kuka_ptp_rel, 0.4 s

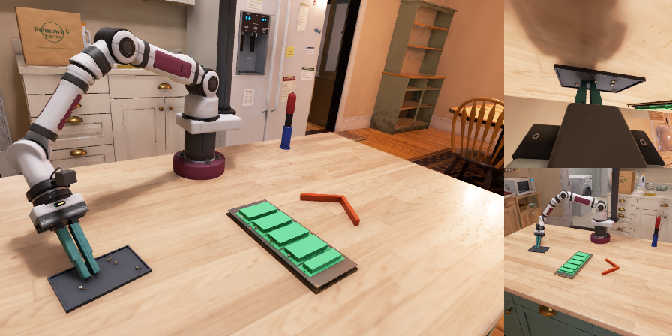R joints 67 66 74 43 64 34, 355 -398 17, 68 22 -70, -30 95 0, 6. Camera 863 -447 431, -73 56 -39, 58 81 9

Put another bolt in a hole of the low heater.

PTP_REL {A1 -0.61, A2 -2.54, A3 4.26, A4 4.40, A5 -3.56, A6 0.64}
GRIP(0.0)
